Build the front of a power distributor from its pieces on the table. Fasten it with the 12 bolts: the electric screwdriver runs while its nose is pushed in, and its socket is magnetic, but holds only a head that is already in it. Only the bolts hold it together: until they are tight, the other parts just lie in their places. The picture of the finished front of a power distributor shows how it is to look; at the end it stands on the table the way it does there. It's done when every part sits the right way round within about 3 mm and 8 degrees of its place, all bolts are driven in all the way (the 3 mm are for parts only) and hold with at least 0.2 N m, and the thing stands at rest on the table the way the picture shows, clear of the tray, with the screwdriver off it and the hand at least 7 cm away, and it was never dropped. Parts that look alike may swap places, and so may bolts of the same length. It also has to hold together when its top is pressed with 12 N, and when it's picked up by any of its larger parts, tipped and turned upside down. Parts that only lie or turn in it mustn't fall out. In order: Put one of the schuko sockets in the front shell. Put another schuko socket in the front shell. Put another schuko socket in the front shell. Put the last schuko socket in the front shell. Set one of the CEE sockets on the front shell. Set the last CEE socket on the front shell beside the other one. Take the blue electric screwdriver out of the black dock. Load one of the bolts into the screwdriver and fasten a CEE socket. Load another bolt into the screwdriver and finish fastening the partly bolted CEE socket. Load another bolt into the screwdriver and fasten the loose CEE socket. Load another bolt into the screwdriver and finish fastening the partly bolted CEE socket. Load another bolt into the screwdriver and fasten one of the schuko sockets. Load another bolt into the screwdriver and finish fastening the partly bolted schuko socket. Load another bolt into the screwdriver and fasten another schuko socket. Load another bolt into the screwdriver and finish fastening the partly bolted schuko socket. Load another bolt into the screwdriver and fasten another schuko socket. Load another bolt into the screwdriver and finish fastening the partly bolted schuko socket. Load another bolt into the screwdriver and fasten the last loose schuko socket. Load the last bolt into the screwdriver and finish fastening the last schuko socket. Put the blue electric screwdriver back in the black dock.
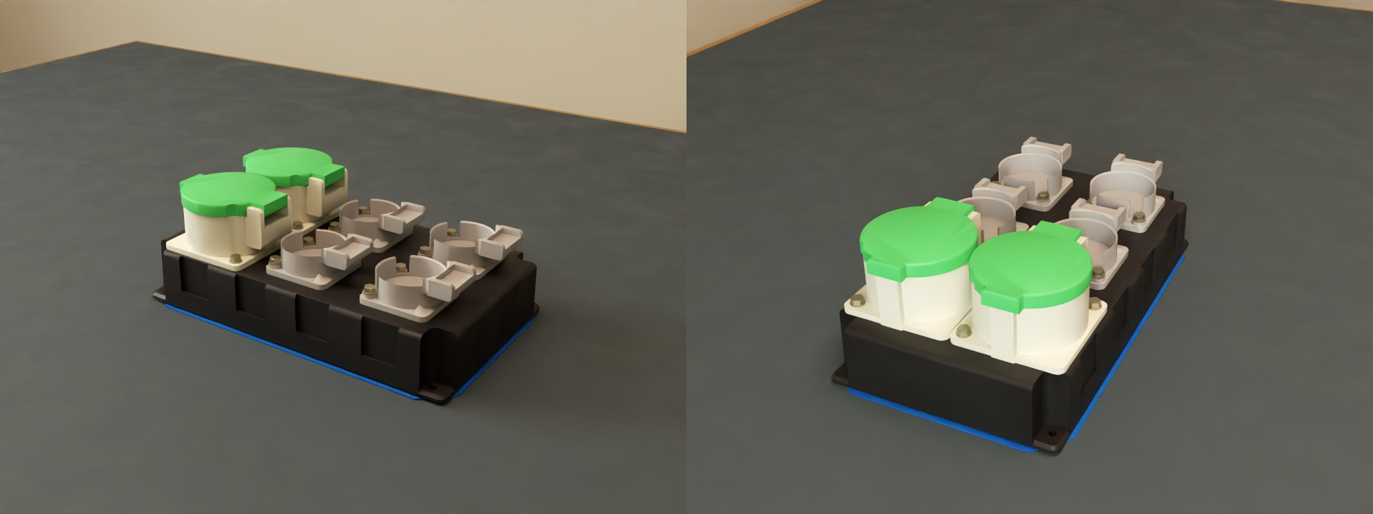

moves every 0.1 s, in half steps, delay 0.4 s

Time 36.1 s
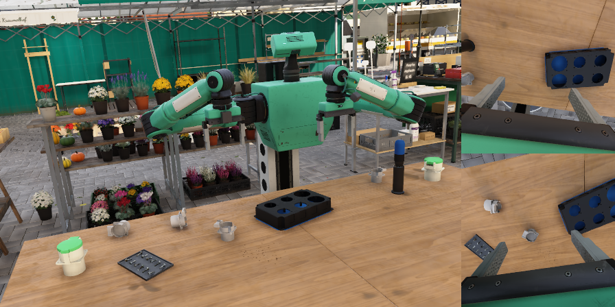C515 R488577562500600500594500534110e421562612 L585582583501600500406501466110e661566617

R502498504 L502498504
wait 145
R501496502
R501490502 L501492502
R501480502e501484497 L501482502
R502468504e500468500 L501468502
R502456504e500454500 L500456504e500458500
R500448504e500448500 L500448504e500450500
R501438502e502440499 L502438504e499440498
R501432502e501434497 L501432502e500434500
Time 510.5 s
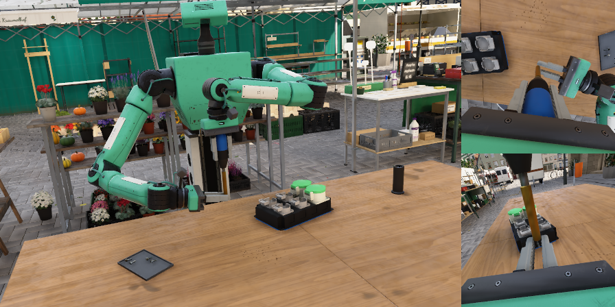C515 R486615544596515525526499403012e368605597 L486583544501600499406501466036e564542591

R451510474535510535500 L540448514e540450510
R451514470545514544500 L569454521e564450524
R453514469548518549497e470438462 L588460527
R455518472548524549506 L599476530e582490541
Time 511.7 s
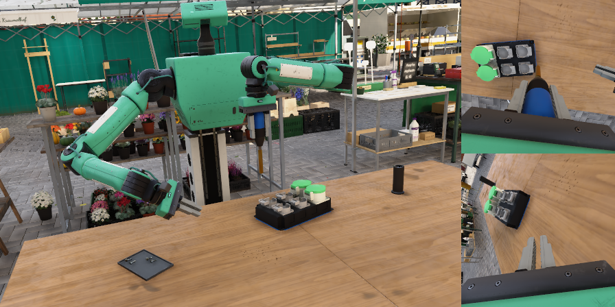C515 R464622530579558521475561425008e353583583 L519569553501600499406500466036e593531606

R460510477526552543500 L578556525501500502500
R457510476523554542500 L566570521
R456512474521556541500 L553574517
R455512472516558541500 L539568513
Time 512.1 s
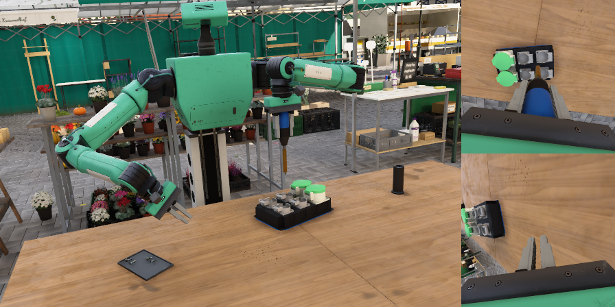C515 R455626525562577516435562456008e352575578 L539572559501600499406500466036e607534620

R455512472513560541500 L526556511e510520522
R450510471508562539500 L513542507
R448512472505562538500 L503528505
R446514468501562536500 L497514504
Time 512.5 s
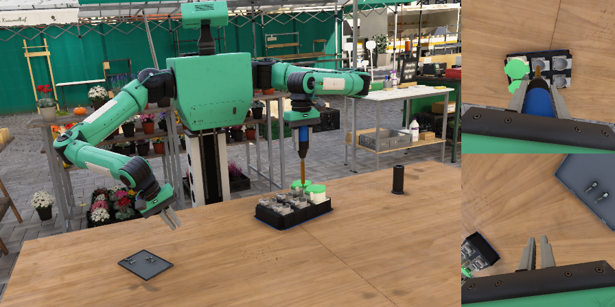C515 R446628519541590511409542496008e353571574 L553586563500600499406500466036e615541632

R449516469500556532500
R459520475497542524500
R473522485497526515500
R488522495498512508500
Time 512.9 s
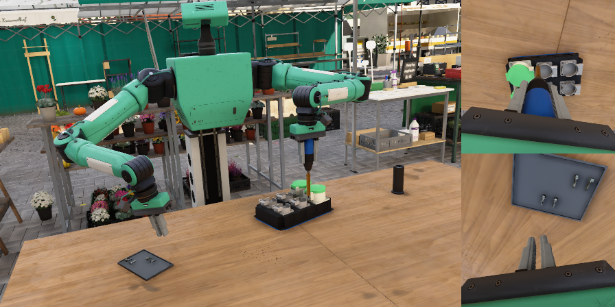C515 R436631513518598505409515540008e355569571 L557597564500600499406500466036e617545635

R496516500
hold
R501500502
R501498502
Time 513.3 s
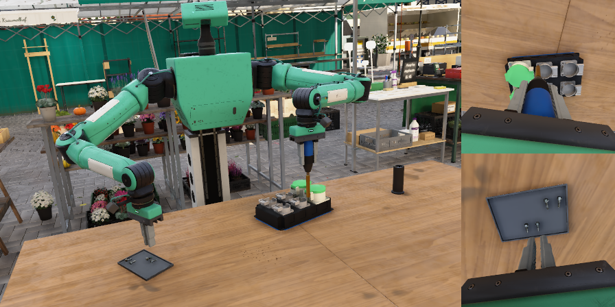C515 R428636507501600501425500566008e358569569 L556597564500600499406500466036e617546635

hold
hold
hold
hold
hold
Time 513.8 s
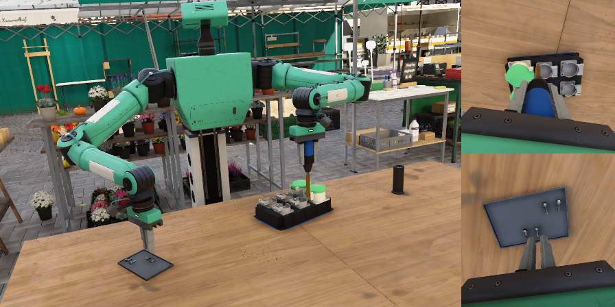C515 R427638507500600501426499567008e359570569 L556597564500600499406500466036e617546635

hold
hold
hold
hold
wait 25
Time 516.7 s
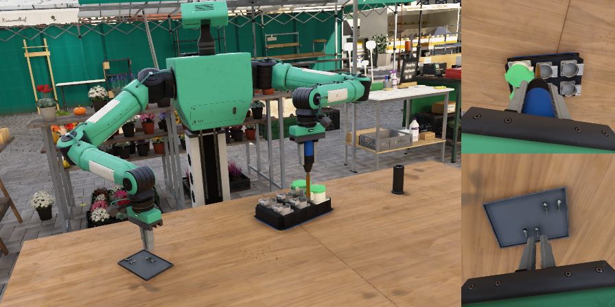C515 R427638507500600501426499567008e359570569 L556597564500600499406500466036e617546635

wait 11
R501506502500502500500 L501498502
R502516504 L501504502
R502522504500504500500 L499508503
R501524502 L499508503
R501520502 L499508503
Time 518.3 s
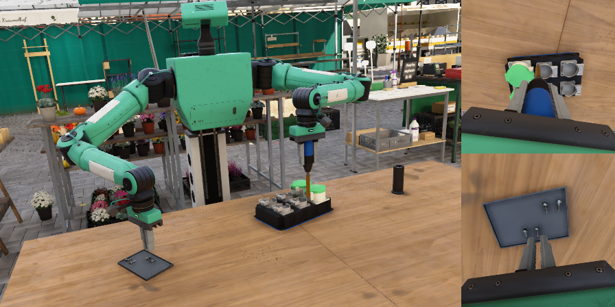C515 R427638507500600501426499567008e359570569 L556597564500600499406500466036e617546635

R499516503500502500500 L499508503
R499512503 L501506502
R499512503 L500500500
R501508502 L501496502
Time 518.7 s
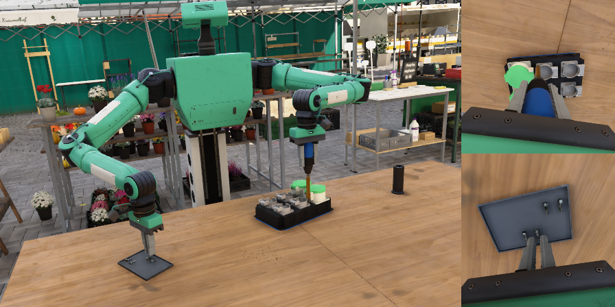C515 R428642507500600501428499569008e360572569 L556599564500600499406500466036e616546635

L502496504
hold
L500496504
L497496504
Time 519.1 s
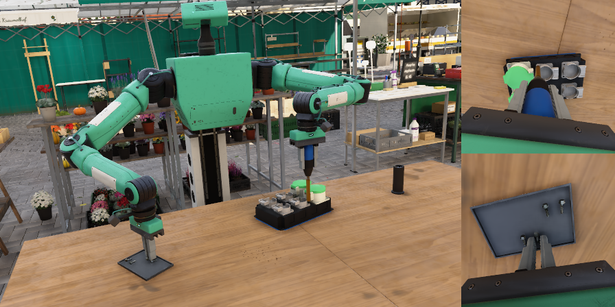C515 R428646507500600501428499570008e361573569 L556601563500600500406500466036e616547635

hold
L498496501
hold
L500496500
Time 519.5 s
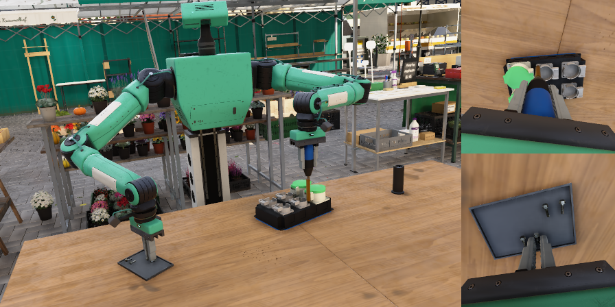C515 R428646507500600501428499570008e361573569 L557601564500600499406499466036e617547636

R501500502497500499492 L502496499
hold
R499500503500500500500 L499494503
hold
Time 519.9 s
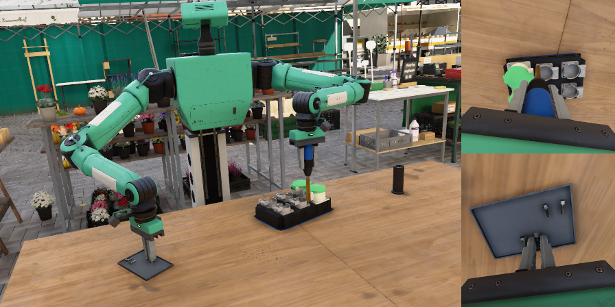C515 R428646507500600501428499570008e361573569 L556601564500600499406500466036e616547635

hold
hold
hold
hold
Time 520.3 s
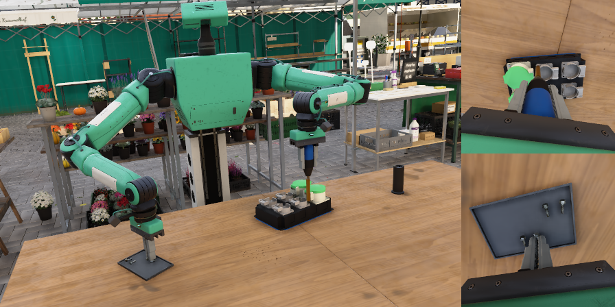C515 R428646507500600500428500570003e360573570 L556601564500600500406500466036e616547635

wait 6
L500500504
L500506504
L502510504
L501510502
L501512502
R501500502
hold
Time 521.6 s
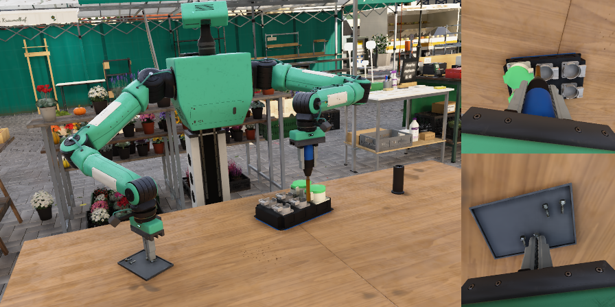C515 R428646507500600500428500570003e361573570 L556602564500600499406500466036e616548636

L502508504
hold
L502510504
L502508504
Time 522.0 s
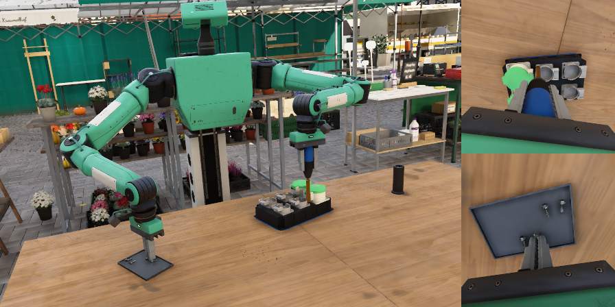C515 R428646507500600500428500570003e361573570 L556603564500600499406499466036e616548636

hold
L502508504
L502510504
hold
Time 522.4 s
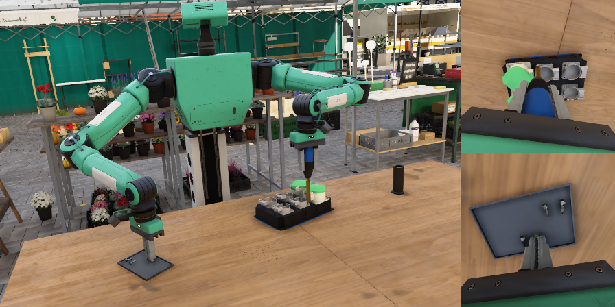C515 R428646507500600500428500570003e361573570 L556603564500600499406500466036e616548636

hold
L501510502
hold
L498508501
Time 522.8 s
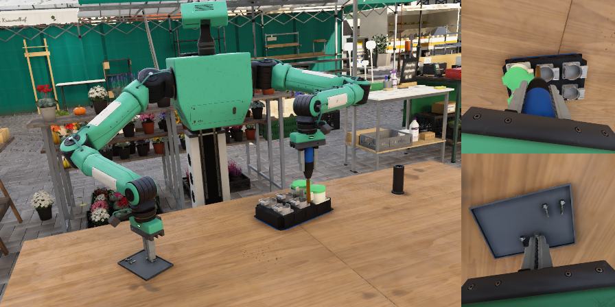C515 R428646507500600500428500570003e361573570 L557603564500600499406499466036e616549636

hold
L498510501
hold
hold
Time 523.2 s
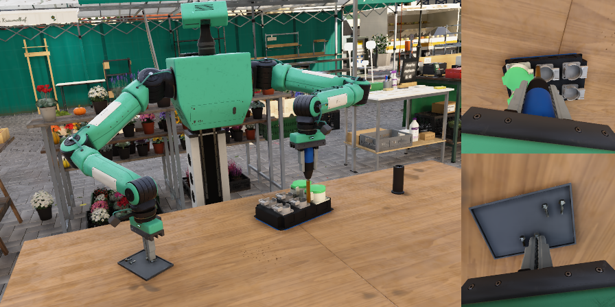C515 R428646507500600500428500570003e361573570 L557603564500600499406499466036e616549636

hold
hold
L501510502
hold
